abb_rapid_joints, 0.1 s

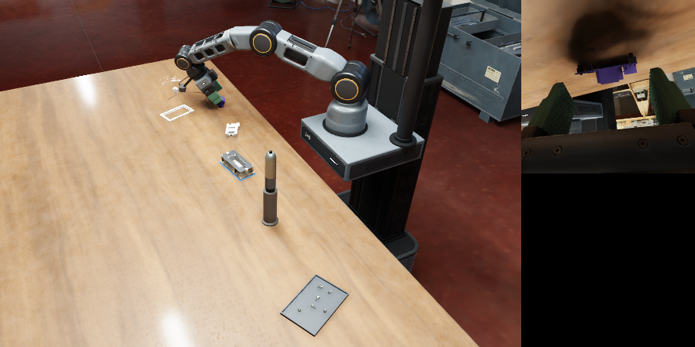R joints 47 63 53 -14 94 157, 382 -409 44, -52 19 -83, -35 -94 0, 85. Torso joints 405. Base. Camera 944 1159 934, -34 -71 -61, -90 43 0
MoveAbsJ [46.8,63.2,53.4,-14.1,93.9,156.7], vmax, fine, tool0;
g_MoveTo 85.1;
Set_torso [405.0];
Set_base [0.0,0.0,0.0];

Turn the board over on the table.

MoveAbsJ [46.7,64.9,53.1,-14.1,92.3,157.0], vmax, fine, tool0;
